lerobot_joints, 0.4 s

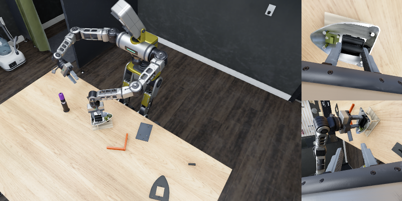R joints 82 64 -86 86 146 -65 -1, 487 -212 1034, 8 87 -49, 16 -49 -85, 44. L joints 76 3 -88 53 76 -85 -81, 539 23 854, 0 4 -100, 75 -66 -3, 49. Torso joints 420. Base. Camera 1165 852 2222, -55 -34 -76, -58 82 5
{"right_j1.pos": 81.7, "right_j2.pos": 64.3, "right_j3.pos": -85.8, "right_j4.pos": 86.4, "right_j5.pos": 145.7, "right_j6.pos": -64.6, "right_j7.pos": -0.9, "right_grip.pos": 40, "left_j1.pos": 76.1, "left_j2.pos": 3.4, "left_j3.pos": -87.9, "left_j4.pos": 52.9, "left_j5.pos": 76.4, "left_j6.pos": -84.6, "left_j7.pos": -81.0, "left_grip.pos": 44, "t1.pos": 419.9, "forward.pos": 0.0, "left.pos": 0.0, "turn_left.pos": 0.0}

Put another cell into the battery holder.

{"right_j1.pos": 82.4, "right_j2.pos": 64.4, "right_j3.pos": -85.6, "right_j4.pos": 86.5, "right_j5.pos": 145.7, "right_j6.pos": -65.0, "right_j7.pos": -0.2, "right_grip.pos": 40, "left_j1.pos": 77.4, "left_j2.pos": 4.3, "left_j3.pos": -90.2, "left_j4.pos": 54.7, "left_j5.pos": 78.2, "left_j6.pos": -82.7, "left_j7.pos": -79.8, "left_grip.pos": 42, "t1.pos": 414.1, "forward.pos": 0.0, "left.pos": 0.1, "turn_left.pos": 0.0}
